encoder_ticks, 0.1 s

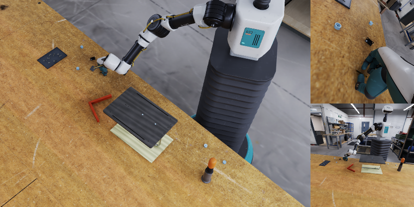R joints -25 52 53 31 -63 125, 21 -747 -3, -1 -2 -100, -75 -66 2, 4, tips 18 33 106, 18 61 108, 6 43 74, -10 40 66, -21 39 59. Torso joints 436. Base. Camera 1358 -205 1703, -57 -9 -81, -23 97 5
1759,2642,2655,2402,1335,3476,4,18,33,106,18,61,108,6,43,74,-10,40,66,-21,39,59,436,0,0,2048

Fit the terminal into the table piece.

1766,2640,2648,2399,1336,3471,4,18,33,107,18,61,108,6,43,74,-10,40,66,-21,39,59,436,0,0,2048
